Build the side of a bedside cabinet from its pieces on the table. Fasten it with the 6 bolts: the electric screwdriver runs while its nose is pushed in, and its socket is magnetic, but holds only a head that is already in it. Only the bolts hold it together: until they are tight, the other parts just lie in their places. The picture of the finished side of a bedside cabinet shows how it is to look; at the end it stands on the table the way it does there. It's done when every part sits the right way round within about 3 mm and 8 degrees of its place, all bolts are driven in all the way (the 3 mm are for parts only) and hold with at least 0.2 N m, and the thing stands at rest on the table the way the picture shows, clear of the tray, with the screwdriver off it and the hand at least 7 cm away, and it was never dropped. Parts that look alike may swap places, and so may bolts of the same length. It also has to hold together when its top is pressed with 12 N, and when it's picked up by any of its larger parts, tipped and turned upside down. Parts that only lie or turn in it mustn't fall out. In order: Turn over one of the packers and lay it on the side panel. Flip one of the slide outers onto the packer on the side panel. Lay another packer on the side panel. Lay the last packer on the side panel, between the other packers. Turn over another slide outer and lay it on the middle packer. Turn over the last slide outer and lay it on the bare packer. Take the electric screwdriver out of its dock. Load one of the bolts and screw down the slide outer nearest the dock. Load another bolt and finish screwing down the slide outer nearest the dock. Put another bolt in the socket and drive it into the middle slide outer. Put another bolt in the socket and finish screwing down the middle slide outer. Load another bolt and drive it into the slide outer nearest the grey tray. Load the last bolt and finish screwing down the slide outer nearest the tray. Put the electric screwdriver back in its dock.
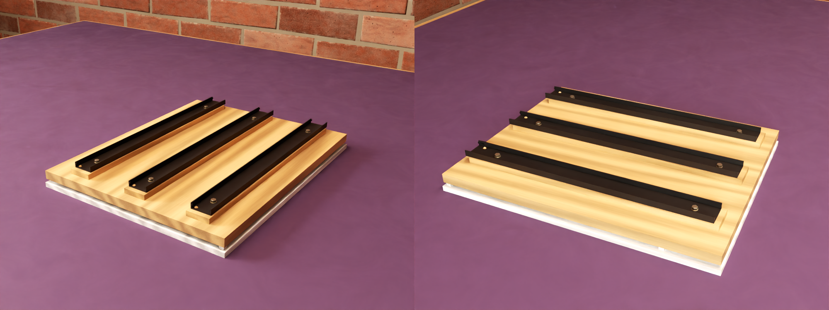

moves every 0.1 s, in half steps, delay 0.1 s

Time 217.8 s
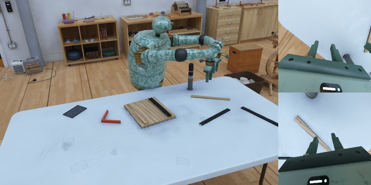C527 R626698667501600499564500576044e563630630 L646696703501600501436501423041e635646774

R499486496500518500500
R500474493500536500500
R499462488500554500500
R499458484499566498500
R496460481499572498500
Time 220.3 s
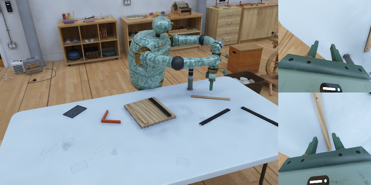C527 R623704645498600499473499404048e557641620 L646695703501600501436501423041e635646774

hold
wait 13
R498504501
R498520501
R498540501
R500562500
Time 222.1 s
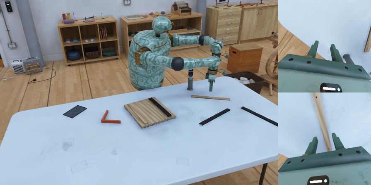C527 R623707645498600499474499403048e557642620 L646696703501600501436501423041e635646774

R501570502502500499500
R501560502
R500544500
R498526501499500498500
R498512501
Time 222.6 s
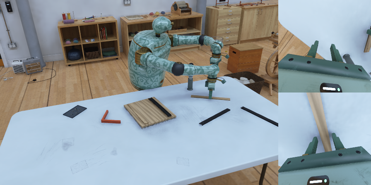C527 R623723645498600500474500404048e558651621 L646696703501600501436501423041e635646774

hold
hold
R500498500500500500460
R500498500500500500460
R498498501500500500461
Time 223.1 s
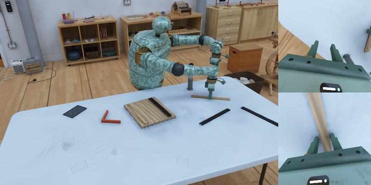C527 R623724645498600500474499404027e558652621 L646696703501600501436501423041e635646774

hold
hold
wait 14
R500490500
R498480501
R498464501
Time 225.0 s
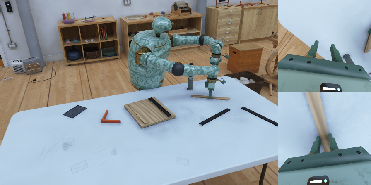C527 R623722645498600500474499404027e558652621 L646696703501600501436501423041e635646774

R498450501
R498438501
R500430500
R500436500
R497452500
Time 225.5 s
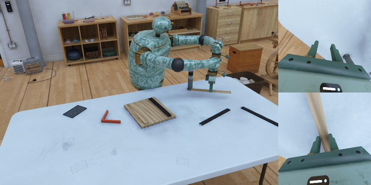C527 R623707645499600500474499404027e557644620 L646696703501600501436501423041e635646774

R497474500
R500490500
hold
hold
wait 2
B500501498
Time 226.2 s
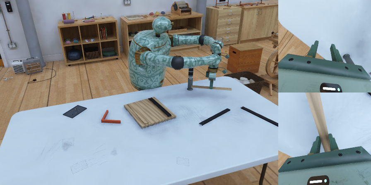C527 R623703645498600500474499404027e557640620 L646696703501600501436501423041e635646774

B501503492
B502506483
B502509473
B503511464
B505514456
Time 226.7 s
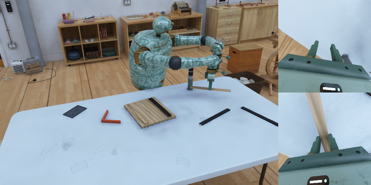C527 R619703640498600500468499405027e553640619 L646696696501600501431501428041e639646769

B505517448
B506520441
B507522435
R498498501 B507523429
B508524425
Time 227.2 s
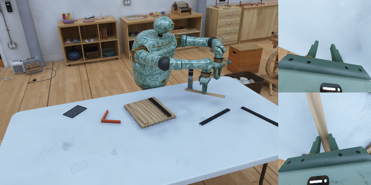C527 R604703624498600500448499415027e536640618 L642696674501600501417501444041e650646748

B509525422
B509526420
B509527418
B509527418
B509526420
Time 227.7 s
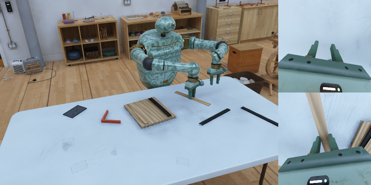C527 R577703608499600501425499434027e511640622 L628696644501600500404501471041e658646713

B508525422
B508524425
B507523430
B507522435
B506520441
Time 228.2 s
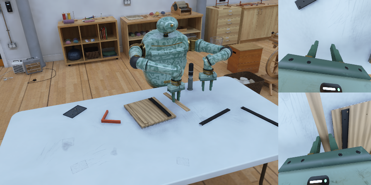C527 R549703601499600501410499457027e489640634 L608696622502600500400502499041e656646679

B505517448
B504514456
B504511465
B503509474
B502506483
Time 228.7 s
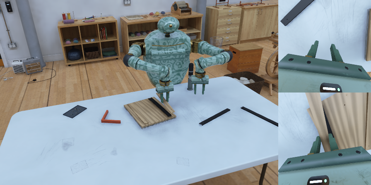C527 R532703601499600501404499473027e477640644 L593696611502600500401502516041e649646657

B501503492
hold
hold
hold
hold
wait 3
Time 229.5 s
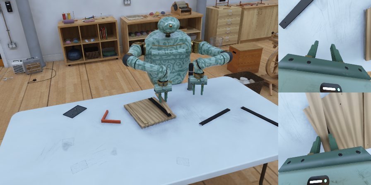C527 R530703601499600501403499475027e475640646 L591696610501600500402501518041e648646654

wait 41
R496496501
R478490493500494500500
R457482484500488500500
R433480474500482500500
R419482469500476500500
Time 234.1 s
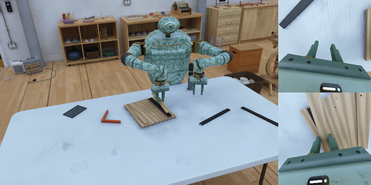C527 R523700599499600501405499469027e473638647 L591696610501600499402501518041e648646654

R427488473500480500500
R446494482498486501500
R471496491
hold
hold
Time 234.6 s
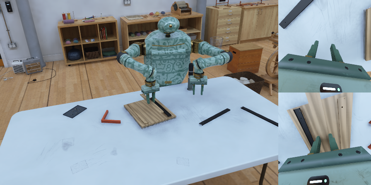C527 R509698593499600501410499457027e465636649 L591696610501600500402501518041e648646654

hold
hold
hold
hold
hold
R501498502500498500500
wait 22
R497504507
R493514515
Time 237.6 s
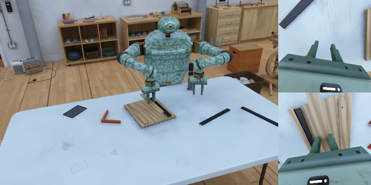C527 R509698593499600501410499456027e465636649 L591696610501600500402501518041e648646654

R487528526
R481544535502502499500
R480552538
R482554534
R490546524
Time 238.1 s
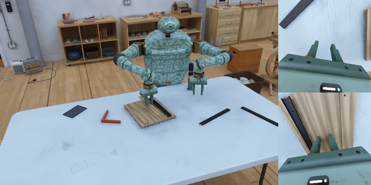C527 R505708600499600501410500457027e458641652 L591696610501600500402501518041e648646654

R495538513
R499524506
R498514501
hold
hold
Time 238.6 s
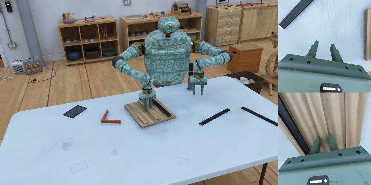C527 R504717603499600501410500457027e455646653 L591696610501600500402501518041e648646654

hold
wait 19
R501502502
R501504502500498500500
R503506500
R503506500
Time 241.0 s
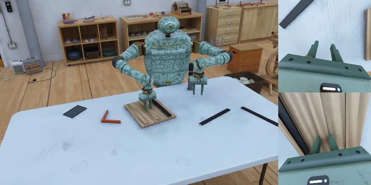C527 R504717603499600501410500457027e456646653 L591696610501600499402501518041e648646654

R501506502
hold
R501506502
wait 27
R501502502
R501500502
R501500502500500500517
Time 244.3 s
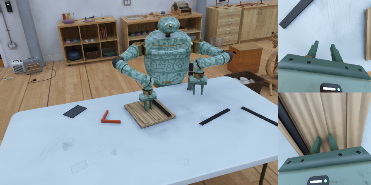C527 R504718603499600501410499457027e456647652 L591696610501600499402502518041e648646654

hold
R500498500
R498498501
R498494501
R498488501
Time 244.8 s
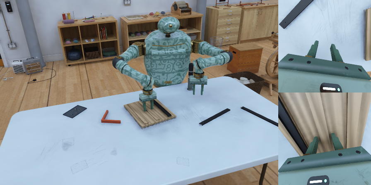C527 R504718603499600501410499457044e456647652 L591695610501600499402501518041e648646654

R500474500
R501456502
R501436502
R501422502
R502428499
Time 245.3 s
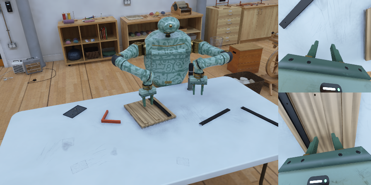C527 R504707603499600501410499457044e455642653 L591696610501600500402501518041e648646654

R501446502
R501468502
hold
hold
hold
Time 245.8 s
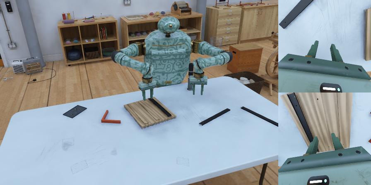C527 R505697603499600501410500457044e455635654 L591696610501600500402501518041e648646654

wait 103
L503498498500502500504
L515498490500510500500
L531500478500522500500
L551504462500538500500
L567508446500548503500
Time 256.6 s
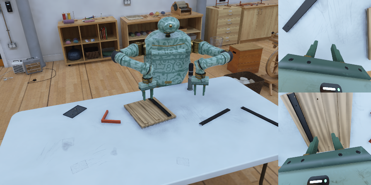C527 R505697603499600501410499457044e455635654 L595696607502600500404502527045e649645654

L577514439500554503500
L581520441500556500500
L579526445500554500500
L569528452498548501500
L551522464497534500500
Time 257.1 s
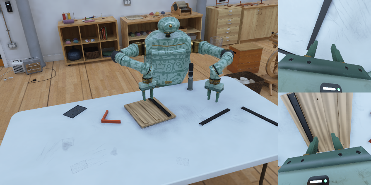C527 R505697603499600501410499457044e455635654 L615701592500600500427500569045e650644655

L530514477497522500500
L515506490
hold
hold
hold
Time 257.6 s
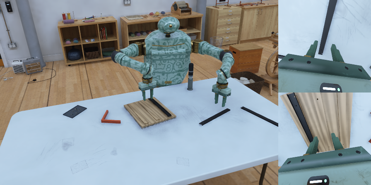C527 R505697603499600501410499457044e455635654 L623704586500600499441500581045e648645654

hold
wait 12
L500508500
L500518500
L500536500
L500550500500502500500
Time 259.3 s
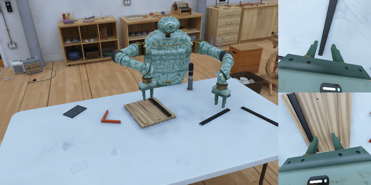C527 R505697603499600501410499457044e455635654 L623707586500600499441501581045e648646654

L498558501
L500556500
L500546500
L500534500
L500520500
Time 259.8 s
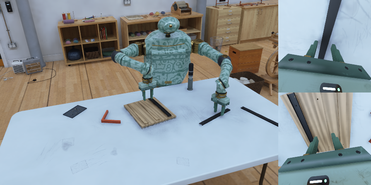C527 R505697603499600501410499457044e455635654 L623722586500600500442500581045e646654653

L498510501
hold
L501500502
L501500502500500500460
L501498502500500500460
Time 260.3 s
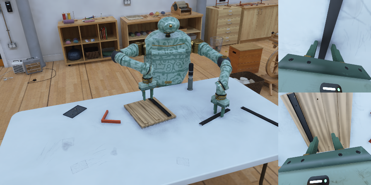C527 R505697603499600501410499457044e455635654 L623724586500600500442501581045e645656653

L498498501500500500460
hold
hold
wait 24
R501498502502500499503 L501496502
R509496506501506492500 L500486500
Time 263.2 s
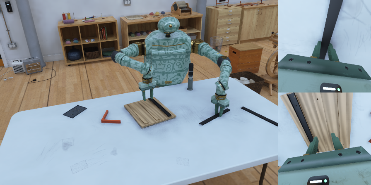C527 R505697603499600501410500457044e455635654 L623724586500600500442500581024e645656653

R520492511500514483500 L498472501
R533490516504526471496 L495454503500502503500
R547486521507536458500 L490442510500508510500
R554486525512542448500 L474442523497520524500
R557484526515544445500 L458444534495530538500
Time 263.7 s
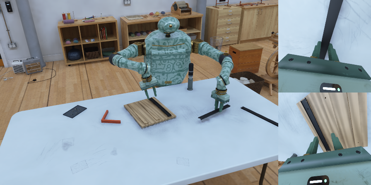C527 R513695607525597503406525478043e450640656 L621714587495600499446498584024e648651654

R558484527520542445500 L448446544492538547500
R560484526524540444500 L441450551487544555500
R558484527529538443500 L437452556482546559500
R556484527533534443500 L438452558478544559500
R556486527536530443500 L437454556474540560500
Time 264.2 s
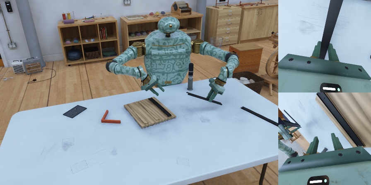C527 R530692614570571504430568522043e442657663 L606700600450587498484494599024e663654665

R556488527539528444500 L439456555469536561500
R554488525540524442500 L440458554465534561500
R552488525543518443500 L441458556462530561500
R547490526543514446500 L444462556458524559500
R543492523540510450500 L446464555455520558500
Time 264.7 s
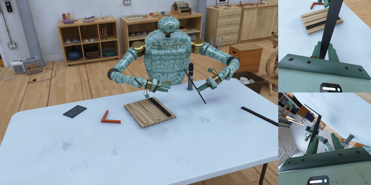C527 R545688621596526504477576561043e442676670 L589689614412548498512526596024e672666677

R533494519531506461500 L449466553455514558500
R522496511520504473500 L453470548457510554500
R512498506510502486500 L463478538468506542500
L474486526479504529500
L488494514489502515500
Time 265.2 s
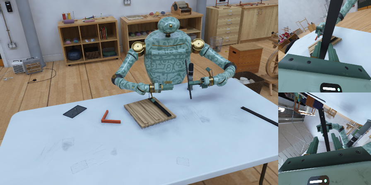C527 R551687624600500502499564577043e447690676 L578682626400505499502562579024e671682688

hold
hold
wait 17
R501498502
R507494507
R519486513
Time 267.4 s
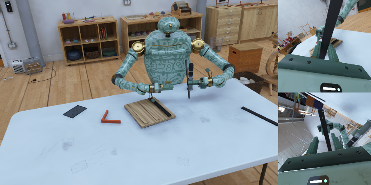C527 R551687624600500502499564577043e447690676 L577682627400500499500564577024e670685689

R537476521
R551468528
R559464532499500498500
R560464534
R561468528
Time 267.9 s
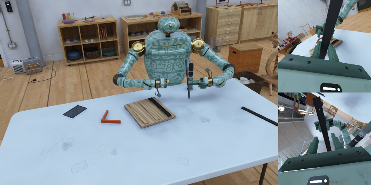C527 R564680631600499502499565576043e450689673 L577682627400500499500564577024e670685689

R558474520
R550484512
R538494505
R523500501
R510498500
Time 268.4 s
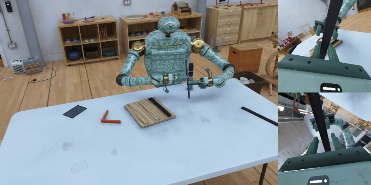C527 R577675634600499502499565576043e458687665 L577682627400500499500564577024e670685689

R503498500
hold
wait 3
R501500502500500500460
R501500502500500500460
R498500501500500500460
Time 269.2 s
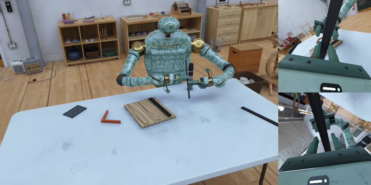C527 R578675634600499502499565576041e459686665 L577682627400500499500564577024e670685689

hold
hold
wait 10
L501498502500500500519
hold
hold
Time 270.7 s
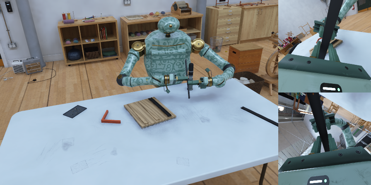C527 R578675634600499502499564576024e459687665 L577682627400501499500564577042e670685689

hold
L501498502
L508498501
R501498502 L520498501
L542498500
L559498500
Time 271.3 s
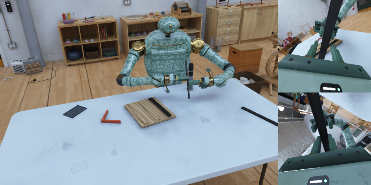C527 R578675634600500502499564576024e459686665 L579681627400501499500564577043e671684690

L573500500
L578498499
L562498501
L540498501
L518498502
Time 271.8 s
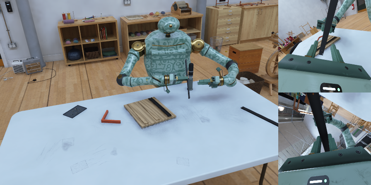C527 R578675634600500502499565576024e459686665 L597681627400501499500564577043e676679696

L506498501
hold
hold
hold
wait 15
R492500496495500503500
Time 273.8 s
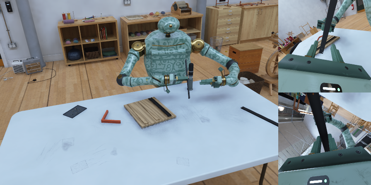C527 R578675634600500502499565576024e459686665 L599681627400501499500564577043e677678696

R483502490489498512500
R467506477480496524500
R448510463468494537500
R433514457460490548500
R425514452459486553500
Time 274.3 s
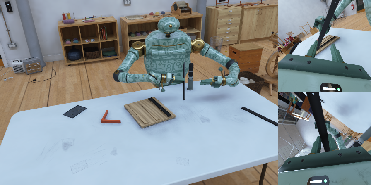C527 R569678628598522503481576562024e453676662 L599681627400501499500564577043e677678696

R423518449459482556500
R421522450459478556500
R418524450460472555500
R416522446465468554500
R416524446469466556500
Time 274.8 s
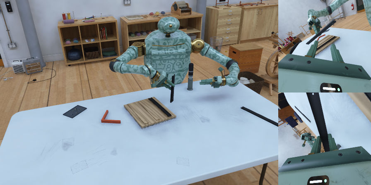C527 R546684614574567504434571523024e449654657 L599681627400501499500564577043e677678696

R416528449471464557500
R417530451476460556500
R414532450479458557500
R417532451482456554500
R422530455487458551500
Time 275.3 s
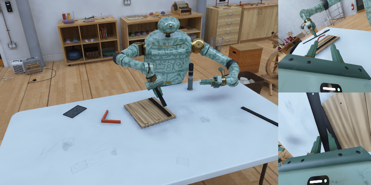C527 R522692599530595504407530480024e458638652 L599681627400501499500564577043e677678696

R436526462493466542500
R457520474496476529500
R476512487498486518500
R490504497499494508500
hold
